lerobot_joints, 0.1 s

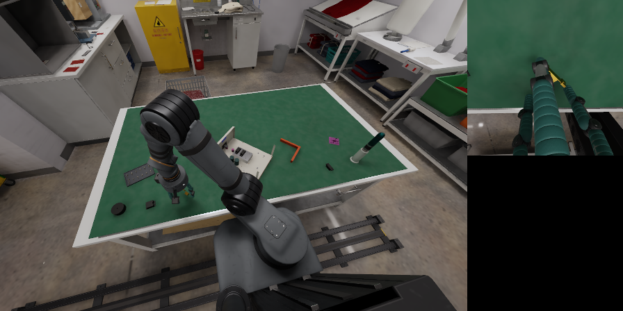R joints -33 -22 28 132 -5 21 5, 354 321 51, 2 3 -100, 70 -71 -1, 66. Torso joints 699. Base. Camera 12 153 764, 58 -13 -80, -22 -98 0
{"j1.pos": -33.2, "j2.pos": -22.2, "j3.pos": 27.8, "j4.pos": 132.3, "j5.pos": -5.3, "j6.pos": 20.7, "j7.pos": 5.3, "grip.pos": 52, "t1.pos": 698.9, "forward.pos": 0.0, "left.pos": 0.0, "turn_left.pos": 0.0}

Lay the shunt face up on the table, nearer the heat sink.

{"j1.pos": -34.1, "j2.pos": -18.6, "j3.pos": 26.0, "j4.pos": 137.7, "j5.pos": -6.6, "j6.pos": 12.3, "j7.pos": 21.7, "grip.pos": 46, "t1.pos": 698.9, "forward.pos": 0.0, "left.pos": 0.0, "turn_left.pos": 0.0}
